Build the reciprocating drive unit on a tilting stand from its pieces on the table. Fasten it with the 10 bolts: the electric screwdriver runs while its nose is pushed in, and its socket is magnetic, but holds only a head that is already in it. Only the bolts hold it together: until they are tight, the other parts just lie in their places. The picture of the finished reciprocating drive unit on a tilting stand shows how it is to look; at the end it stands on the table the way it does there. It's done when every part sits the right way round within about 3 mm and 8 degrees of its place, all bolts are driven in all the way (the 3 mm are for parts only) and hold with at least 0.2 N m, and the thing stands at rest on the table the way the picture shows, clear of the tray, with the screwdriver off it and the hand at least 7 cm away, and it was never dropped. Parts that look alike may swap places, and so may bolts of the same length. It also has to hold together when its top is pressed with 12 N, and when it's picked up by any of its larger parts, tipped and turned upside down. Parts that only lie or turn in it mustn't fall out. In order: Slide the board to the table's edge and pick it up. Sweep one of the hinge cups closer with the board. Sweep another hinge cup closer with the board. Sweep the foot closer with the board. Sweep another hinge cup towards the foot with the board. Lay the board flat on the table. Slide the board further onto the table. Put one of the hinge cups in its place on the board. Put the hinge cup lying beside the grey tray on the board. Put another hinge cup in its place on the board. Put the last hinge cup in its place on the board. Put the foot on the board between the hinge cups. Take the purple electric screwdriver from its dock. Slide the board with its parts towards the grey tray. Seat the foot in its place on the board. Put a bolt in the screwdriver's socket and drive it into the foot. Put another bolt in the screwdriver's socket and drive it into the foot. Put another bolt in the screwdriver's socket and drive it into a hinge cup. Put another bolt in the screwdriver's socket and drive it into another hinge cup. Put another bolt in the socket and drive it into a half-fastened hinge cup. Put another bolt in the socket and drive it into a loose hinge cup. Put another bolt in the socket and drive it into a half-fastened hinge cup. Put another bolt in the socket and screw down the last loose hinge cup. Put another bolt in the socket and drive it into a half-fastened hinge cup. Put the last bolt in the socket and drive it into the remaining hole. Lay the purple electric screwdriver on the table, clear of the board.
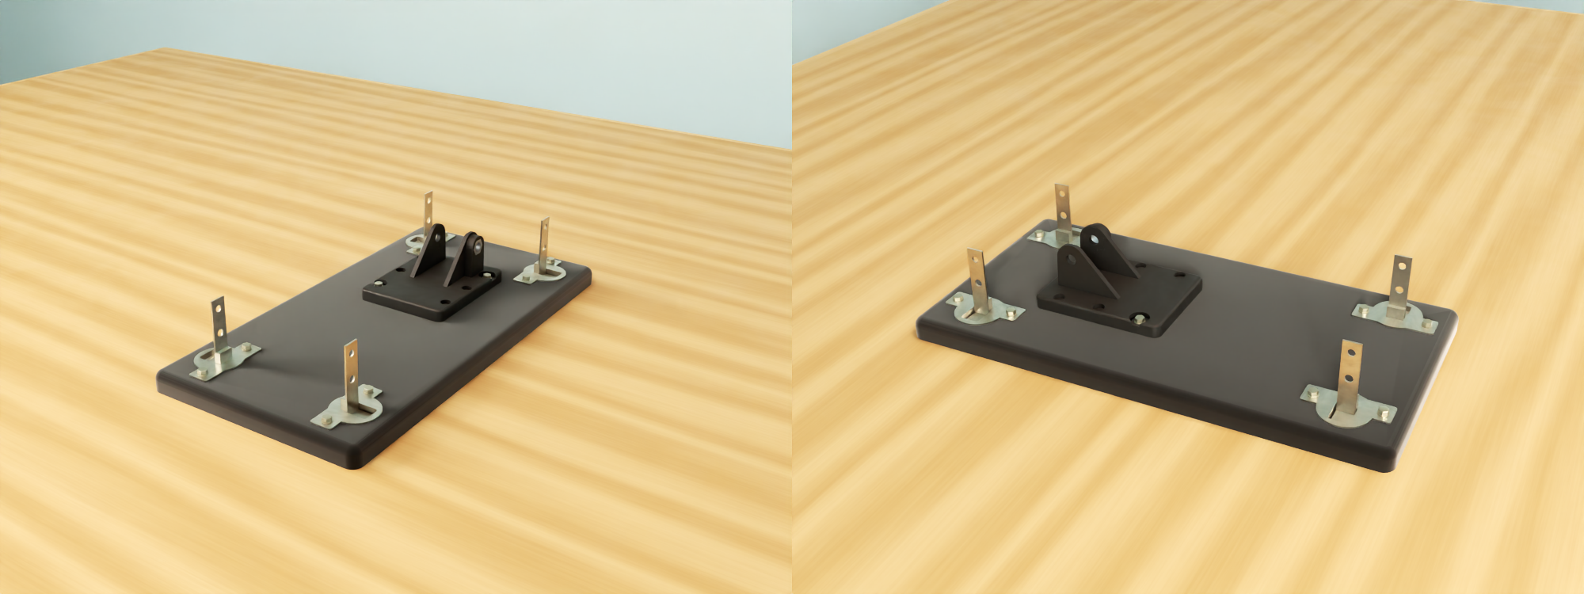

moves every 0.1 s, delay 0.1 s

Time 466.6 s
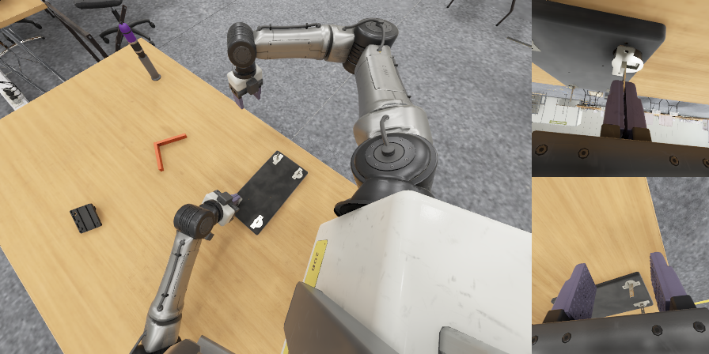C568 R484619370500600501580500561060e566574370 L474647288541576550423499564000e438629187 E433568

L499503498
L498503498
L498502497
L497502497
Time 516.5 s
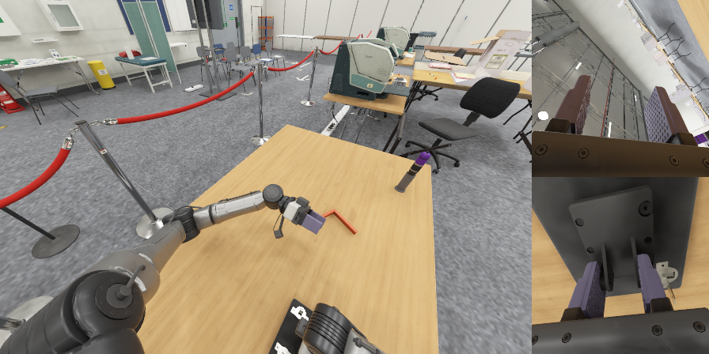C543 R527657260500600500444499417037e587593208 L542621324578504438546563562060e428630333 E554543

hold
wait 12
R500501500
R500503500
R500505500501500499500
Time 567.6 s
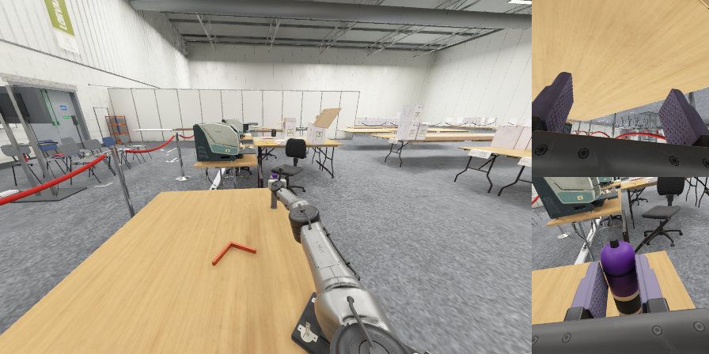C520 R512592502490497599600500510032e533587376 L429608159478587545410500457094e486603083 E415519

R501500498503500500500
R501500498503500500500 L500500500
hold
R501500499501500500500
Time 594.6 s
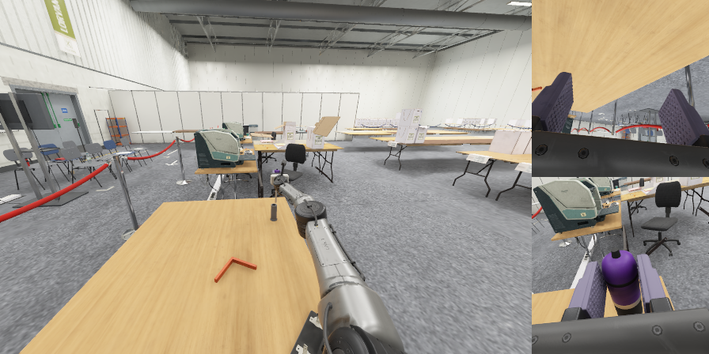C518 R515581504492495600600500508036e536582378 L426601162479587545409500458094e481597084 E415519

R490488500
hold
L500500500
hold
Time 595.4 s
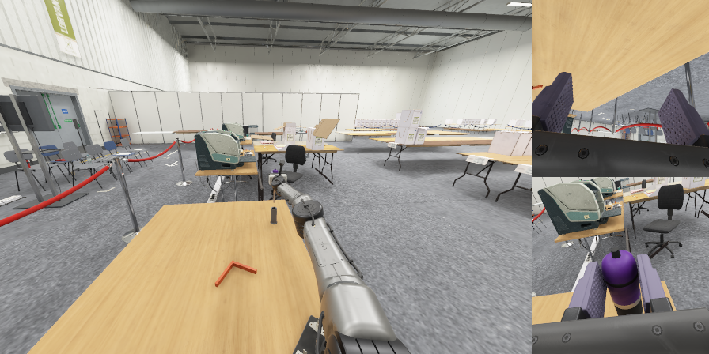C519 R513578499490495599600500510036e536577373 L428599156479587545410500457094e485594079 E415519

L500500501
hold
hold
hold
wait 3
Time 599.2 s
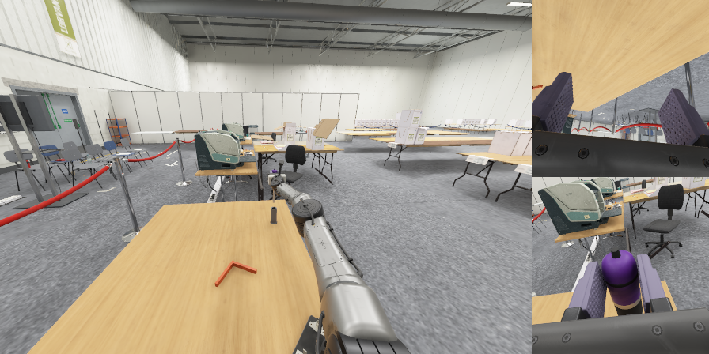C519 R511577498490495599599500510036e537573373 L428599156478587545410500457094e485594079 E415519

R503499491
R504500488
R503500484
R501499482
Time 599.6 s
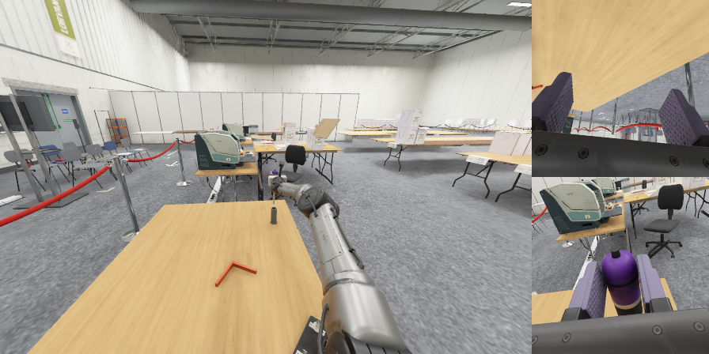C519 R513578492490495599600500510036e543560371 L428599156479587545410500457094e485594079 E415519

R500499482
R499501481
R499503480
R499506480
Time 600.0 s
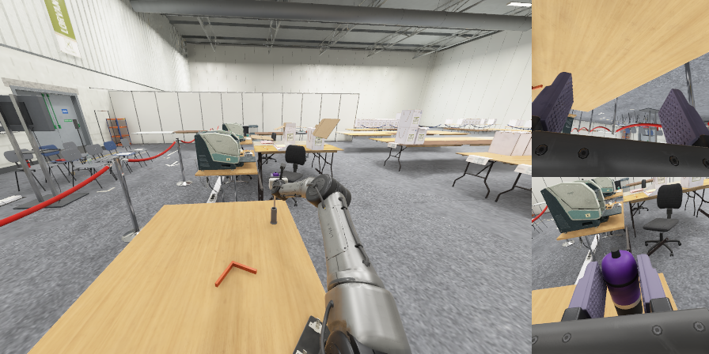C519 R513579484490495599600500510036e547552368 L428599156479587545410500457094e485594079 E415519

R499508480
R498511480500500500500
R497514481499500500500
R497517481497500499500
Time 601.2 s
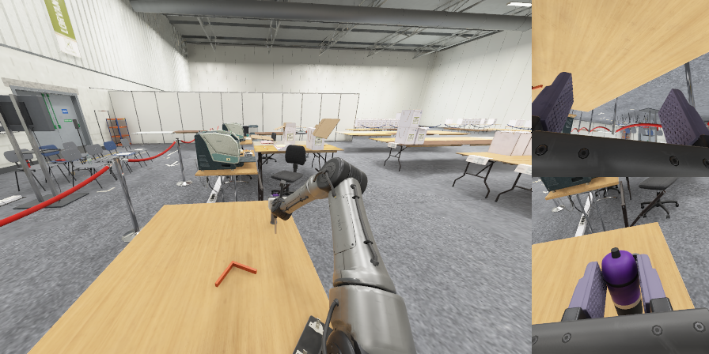C519 R512600458490520598600500510036e552538362 L428599156479587545410500457094e485594079 E415519

R500515483490500498500
R499514483489500499500
R499513482489500499500
R500510482490500499500
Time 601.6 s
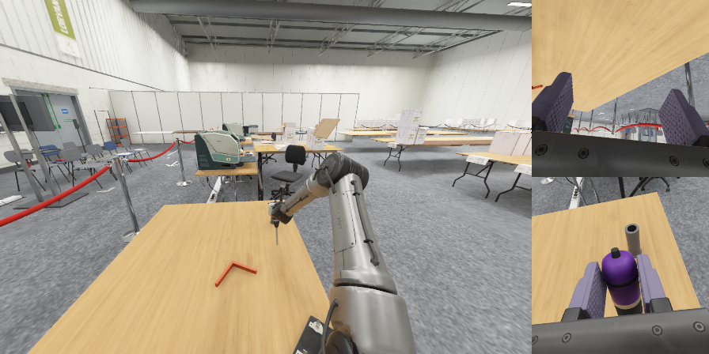C519 R512608449491537592599499511036e550533359 L428599156479587545410500457094e485594079 E415519

R500509482490500499500
R500508482489500499500
R499509481489500499500
R499509481489500499500
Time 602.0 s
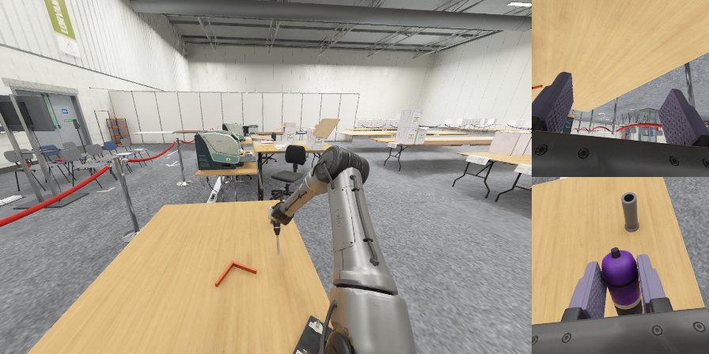C519 R512612441491552585599499511036e548527357 L428599156479587545410500457094e485594079 E415519

R499510481490500499500
R499509482491500499500
R500508484491500499500
R500507488492500499500
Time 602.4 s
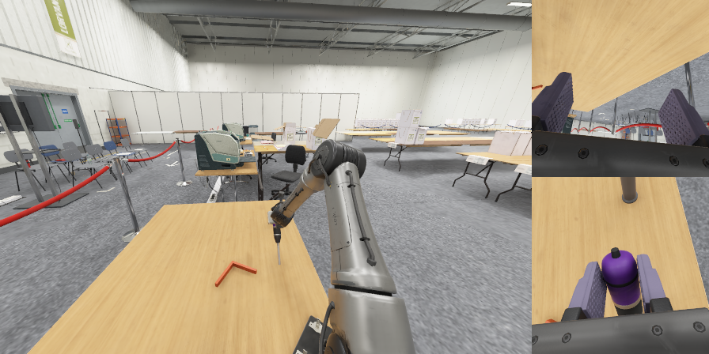C519 R512617433492564577599499511036e543523354 L428599156479587545410500457094e485594079 E415519

R500505491494499499500
R500503494
R501501496498500500500
hold
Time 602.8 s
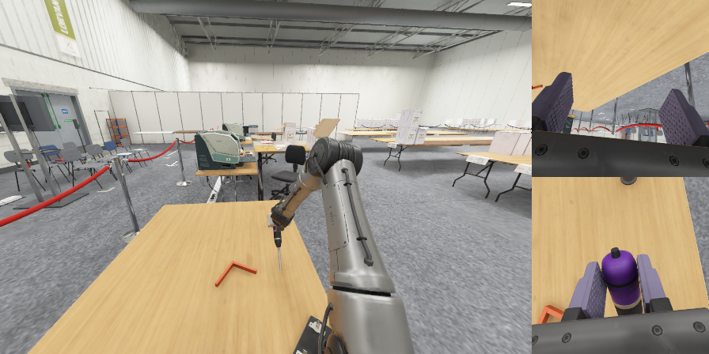C519 R512619430492568573599499512036e542522354 L428599156479587545410500457094e485594079 E415519

hold
hold
hold
R500500500499500500500
hold
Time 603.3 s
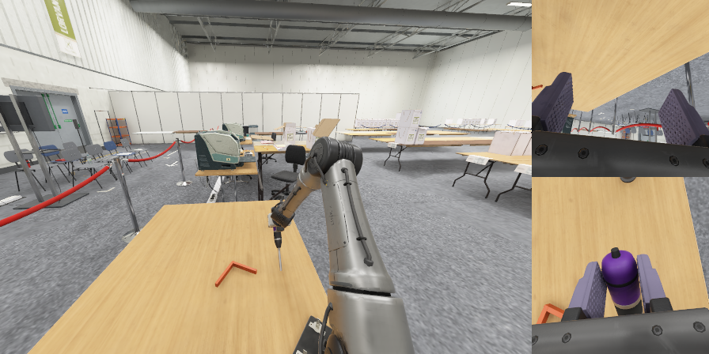C519 R512619429492569572599499512036e541522353 L428599156479587545410500457094e485594079 E415519

hold
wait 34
R500500499499500499500
R500502496498500499500
R499504492495500500500
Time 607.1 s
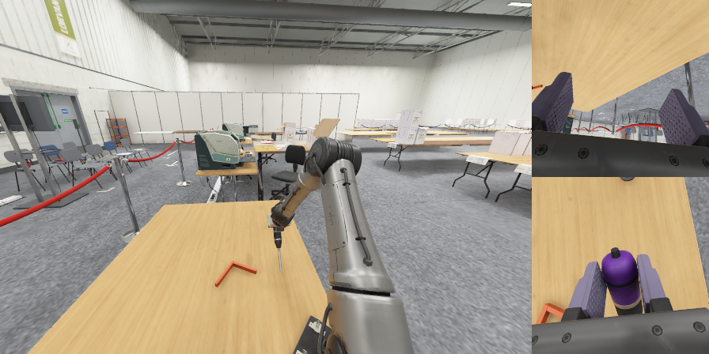C519 R512619429493569572599498512036e540522353 L428599156479587545410500457094e485594079 E415519

R499507489493500500500
R499510486492500499500
R499513483490500498500
R499515480489500498500
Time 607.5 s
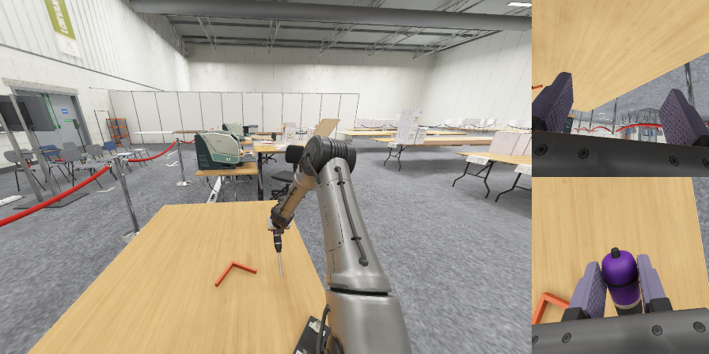C519 R512623425493575565599499512036e536521353 L428599156479587545410500457094e485594079 E415519

R499516480489500499500
R500516480489500499500
R501516480489500499500
R501517479489500499500
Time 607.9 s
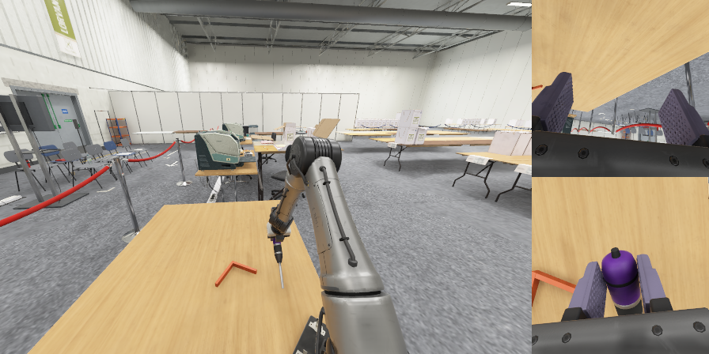C519 R511630416495585552599499512036e528520352 L428599156479587545410500457094e485594079 E415519

R500517479488499498500
R499517480488499498500
R498517481489500499500
R500518482489500499500
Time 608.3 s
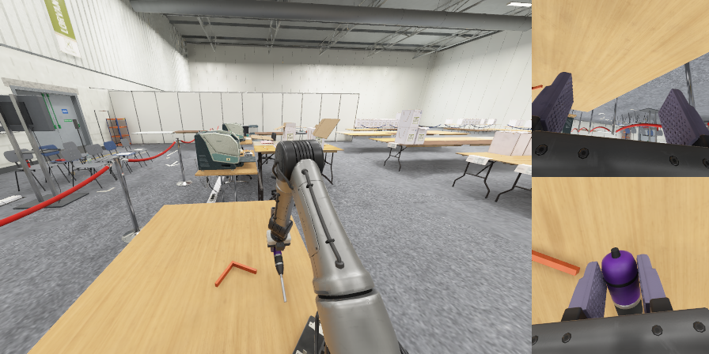C519 R511639406497593536599499513036e516523352 L428599156478587545410500457094e485594079 E415519

R501518484488500499500
R500517487489500499500e474516502
R500517490490500499500
R500517493490500498500
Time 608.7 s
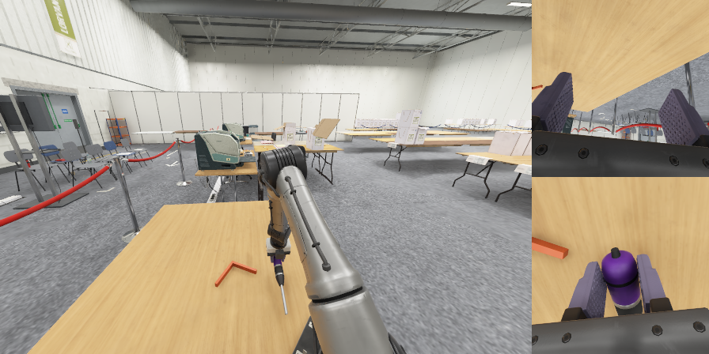C519 R511647400498598520599499513036e507529354 L428599156479587545410500457094e485595079 E415519

R501517496490500498500
R500516497491500499500
R500515498492500499500
R500513499493499499500
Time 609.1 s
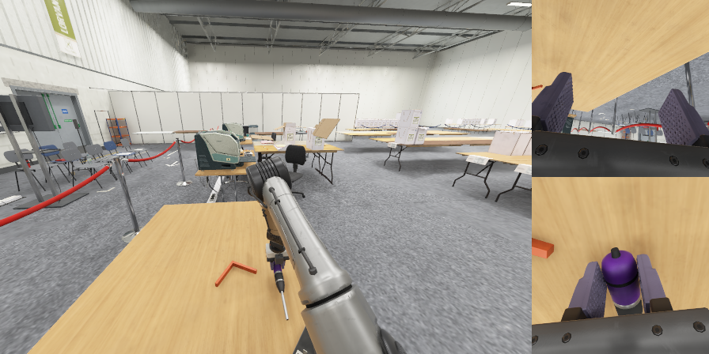C519 R511654398500600507599499513036e500538356 L428599156479587545410500457094e485594079 E415519

R500511499494500500500
R500507499495500500500
R501503500
R500500500498500500500
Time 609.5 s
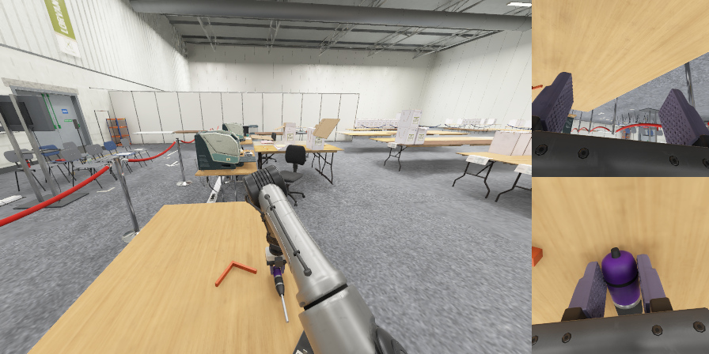C519 R511659397501600500599499513036e499542357 L428599156479587545410500457094e485594079 E415519

hold
R500499500
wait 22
R500500500
R500501500
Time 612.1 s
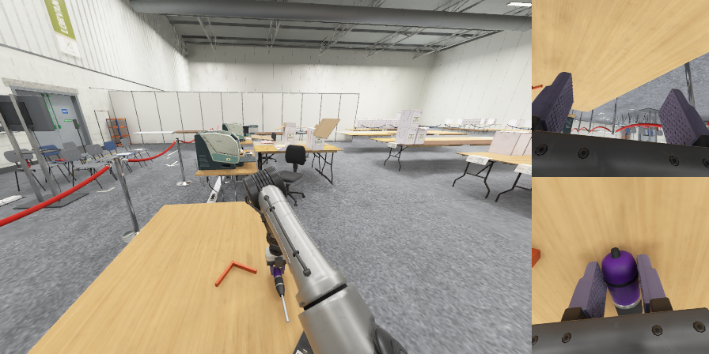C519 R511659397500600499599500513036e499543358 L428599156479587545410500457094e485594079 E415519

R500502500
R499502501
R499501501
R500501500
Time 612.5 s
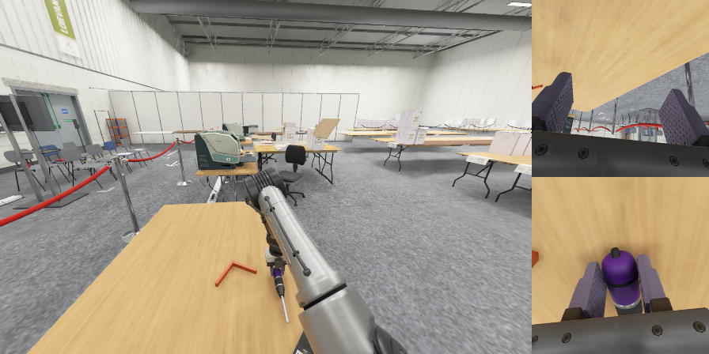C519 R511660397501600499599500513036e499544358 L428599156479587545410500457094e485594079 E415519

R501501500
R501502500
R500499500
hold
hold
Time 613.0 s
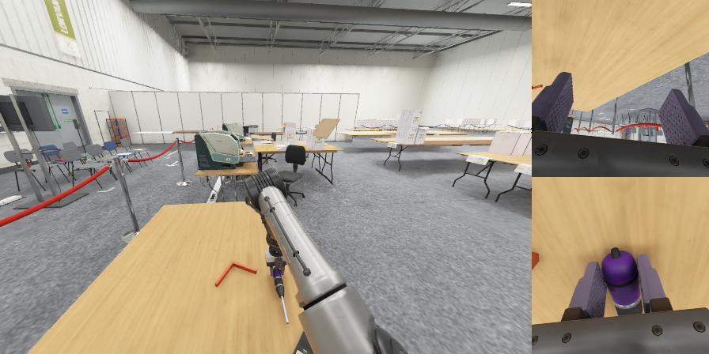C519 R511661397500600498599500513036e499544358 L428599156479587545410500457094e485594079 E415519

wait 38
R500500500500500500514
R500500500500500500511
hold
hold
hold
hold
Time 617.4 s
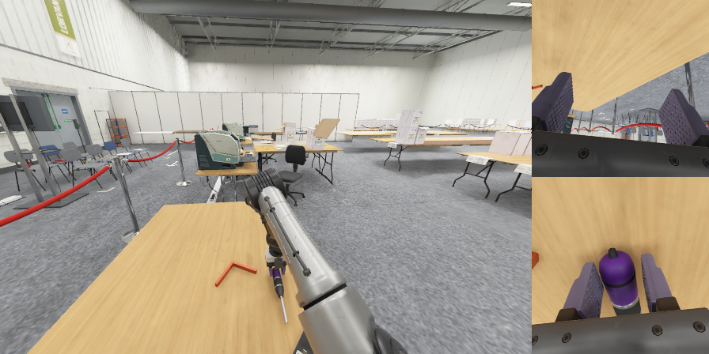C519 R511661397501600498599500513047e499544358 L428599156479587545410500457094e485594079 E415519

hold
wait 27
R501500499
R501501497
R501503494501500500500
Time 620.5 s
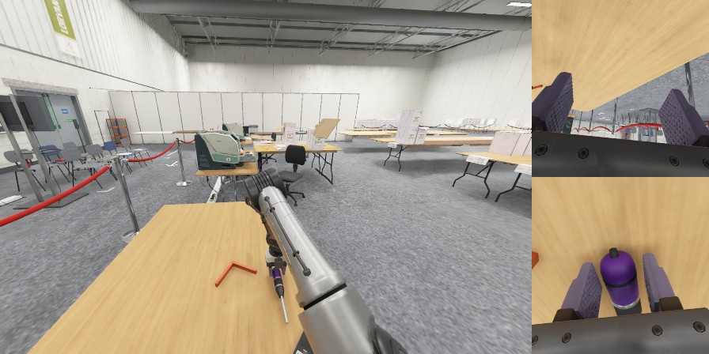C519 R511661397501600498599500513047e499544358 L428599156479587545410500457094e485594079 E415519

R500505491
R500506489
R501505489
R501504490501500500500
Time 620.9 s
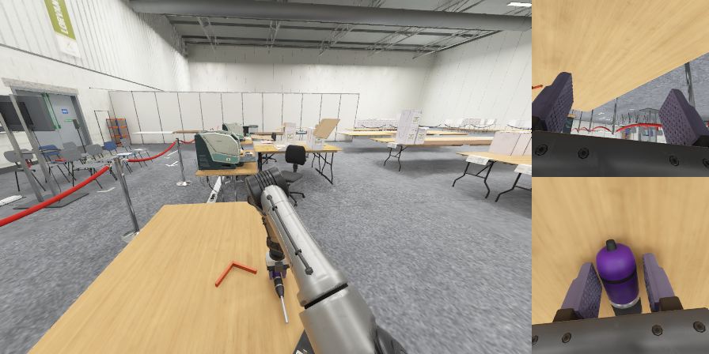C519 R512663393501600499599500513047e501543359 L428599156479587545410500457094e485594079 E415519

R501503492
R501503492
R500502492
R500502492
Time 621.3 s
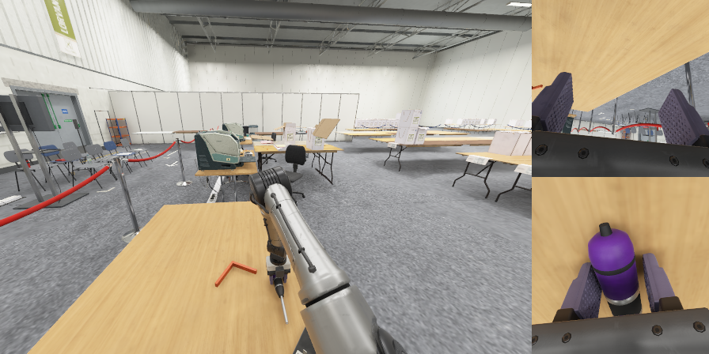C519 R512664389501600500599499513047e503542359 L428599156479587545410500457094e485594079 E415519

R500501492
R501501493
R501501495
R500501497
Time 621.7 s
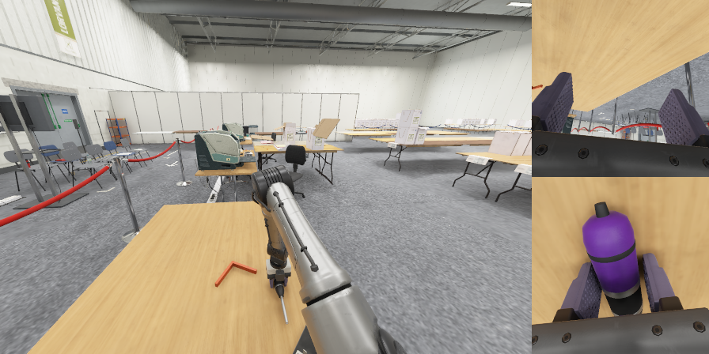C519 R512665386501600500599499513047e505541360 L428599156479587545410500457094e485594079 E415519

hold
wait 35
R500500500500500500460
R500500500500500500460
R500500500500500500460
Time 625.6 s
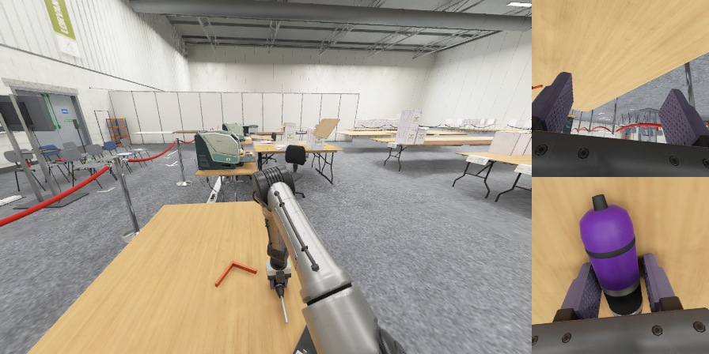C519 R512665385501600500599499513047e505541360 L428599156479587545410500457094e485594079 E415519

hold
R500500500500500500462
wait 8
R500498500
R500496500
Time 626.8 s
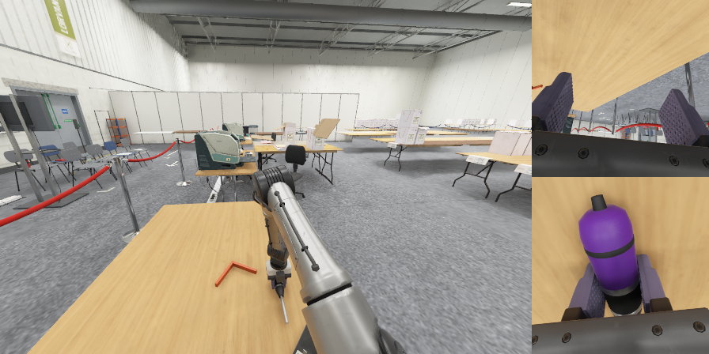C519 R512665385501600500599499513036e505541359 L428599156479587545410500457094e485594079 E415519

R500490500
R500484501
R500476501
R499470501
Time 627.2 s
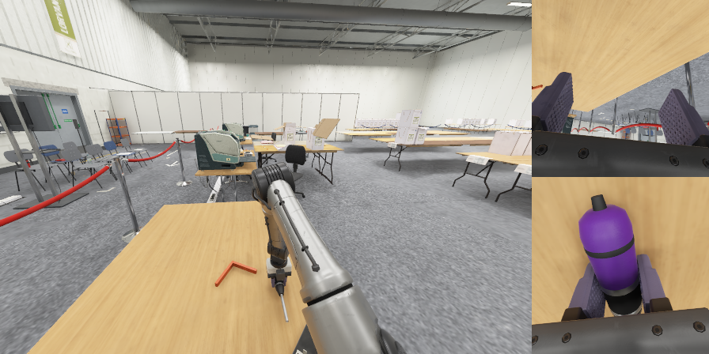C519 R512661385501600500599499513036e504538358 L428599156479587545410500457094e485594079 E415519

R500467501e488478482
R500467500
R500472500
R500480500
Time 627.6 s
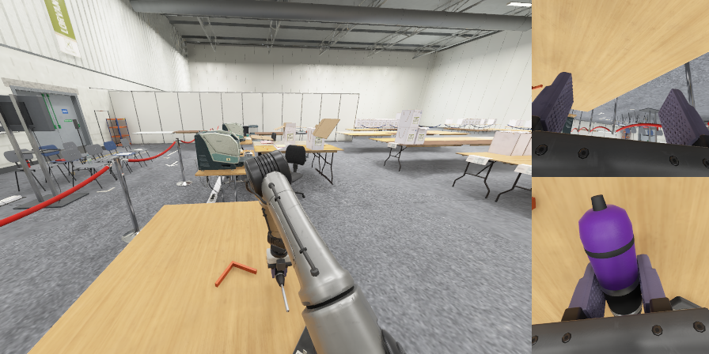C519 R512648385500600500599500513036e500529351 L428599156478587545410500457094e485594079 E415519

R501489500
R500495501
hold
hold
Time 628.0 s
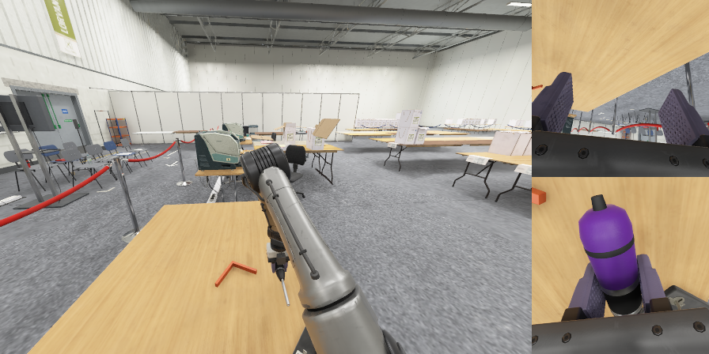C519 R512643385501600500599499513036e499525347 L428599156479587545410500457094e485594079 E415519

R500499500
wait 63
E500503
E500521
E500551
E500585
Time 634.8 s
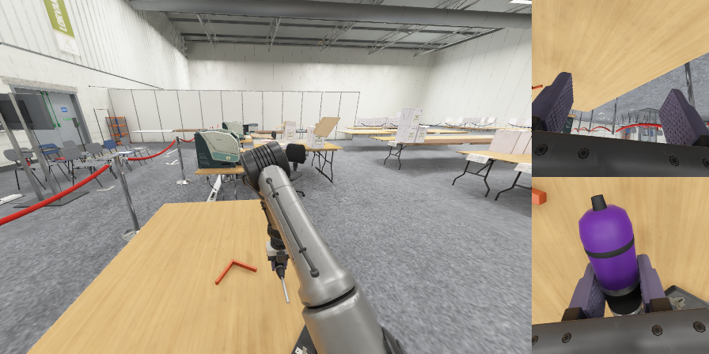C520 R512643385501600500599499513036e499525347 L428599156479587545410500457094e485594079 E415521

E500609
E500618
E500607
E500579
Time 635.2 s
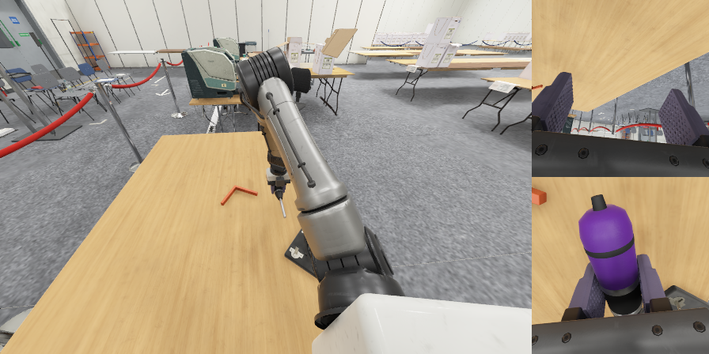C540 R513639392501600500599499513036e499521354 L428595162479587545410500457094e485590085 E415544

hold
hold
hold
hold
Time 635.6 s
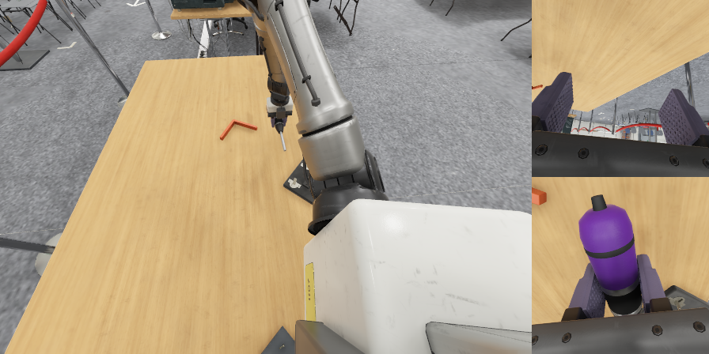C560 R514633394501600500599499512036e500515356 L427590165479587545409500458094e483585087 E415559

hold
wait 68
R500497500 L500499500
R500493500 L500495500e500495500
R500487501e498489500 L500488500e500488500
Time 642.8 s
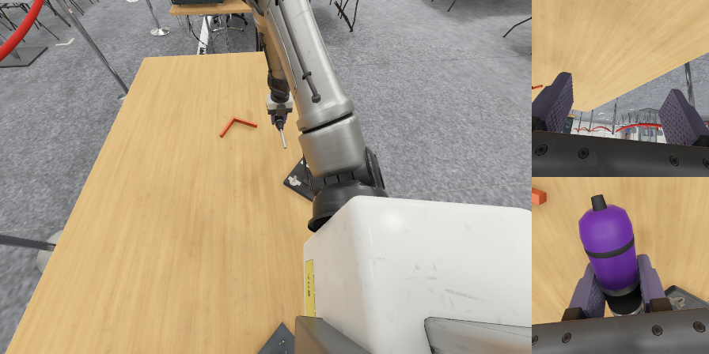C560 R514633394501600500599499512036e500515356 L427589165479587545409500458094e483584088 E415560

R500480501e499482501 L500481501e500481500
R500475501e500476501 L500476501e500475500
R500471500e500472500 L500472500e500471500
R500467500e499468501 L500469500e500468500
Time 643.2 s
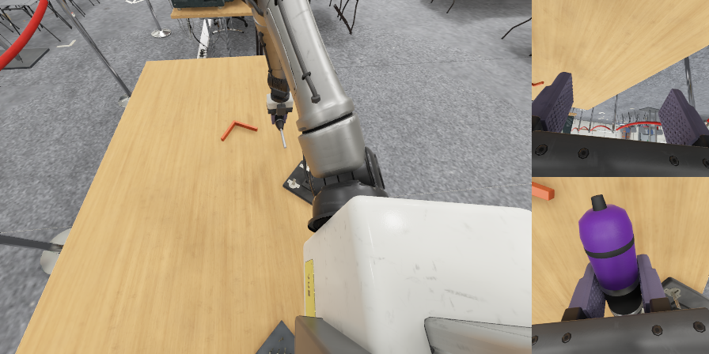C560 R514634397500600500599499512036e500517358 L427590168479587545409500458094e483586090 E415560

R499465500e499466502 L500467500e500466500
R499466500e498465504 L499467501e501466501
R500468500e497466507 L499469500e501469502
R501471500e496468509 L500472500e502472502
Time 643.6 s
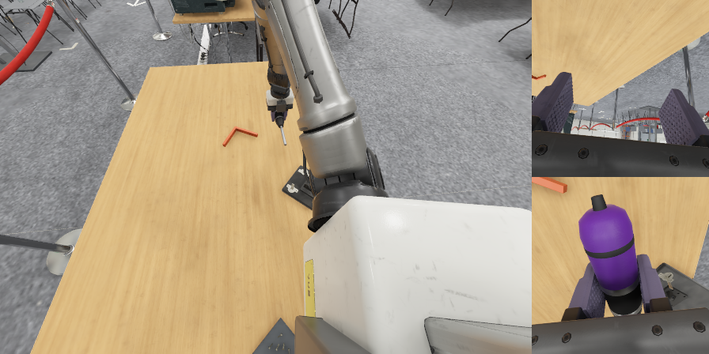C560 R515626395500600500599499513036e502508354 L429583166479587545409500458094e484576088 E415560

R500476500e495472511 L500477500e503477502
R500482500e495478512 L500483501e503483502
R500489500e495485511 L500491501
Re496492509 Le502497502
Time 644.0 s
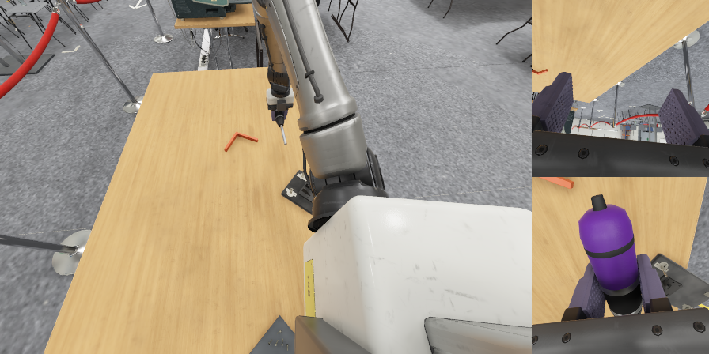C560 R514626394500600500599500514036e501508354 L431582164478587545410500456094e488576087 E415560

hold
hold
hold
hold
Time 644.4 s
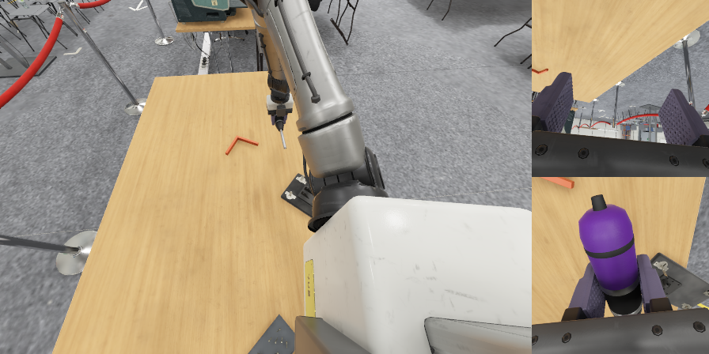C561 R512632399501600500599499513036e499515361 L428589170479587545410500457094e484584093 E415560

L500499500
R500498501 B496499500
B487497500
B476496500
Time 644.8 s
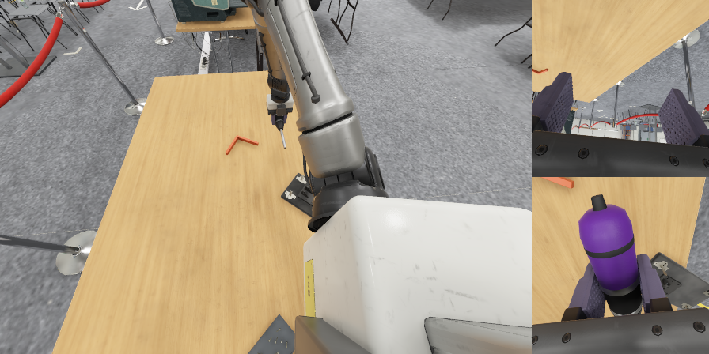C560 R513633394500600500599500513036e500516356 L428589165479587545410500457094e485585088 E415560

B464494500
B454491500
B447490501
B441489501
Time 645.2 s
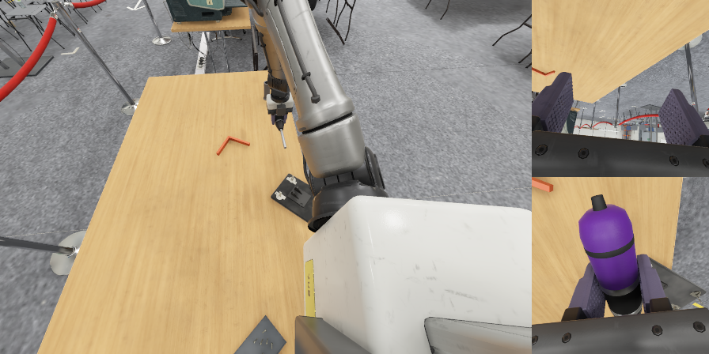C560 R517633396501600500599499512036e504515358 L432589167479587545409500458094e488584090 E415560

B437488500
B435488500
B436488501
B439489501
